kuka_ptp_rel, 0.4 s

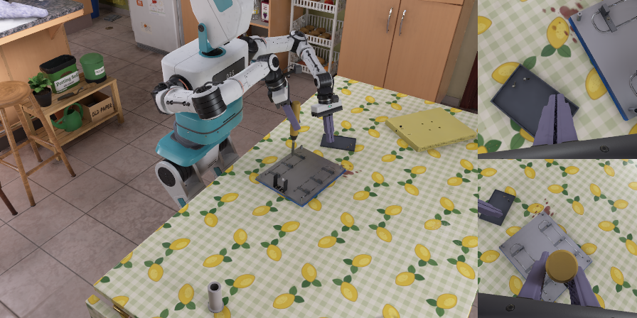R joints 113 22 -90 113 -89 78 -116, 427 18 268, 36 22 -91, 50 -87 -1, 31. L joints 57 75 -72 117 70 -62 17, 447 313 35, 30 -15 -94, -45 -89 0, 2. Torso joints 314. Base. Camera 1045 -1211 1153, -46 65 -61, 82 57 -2

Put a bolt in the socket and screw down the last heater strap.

R: PTP_REL {A1 -0.74, A2 -5.41, A3 -0.53, A4 -3.26, A5 -1.41, A6 -0.51, A7 2.21}
R: GRIP(0.4)
L: PTP_REL {A1 0.43, A2 -0.58, A3 3.09, A4 0.19, A5 7.70, A6 -0.37, A7 13.36}
L: GRIP(0.1)
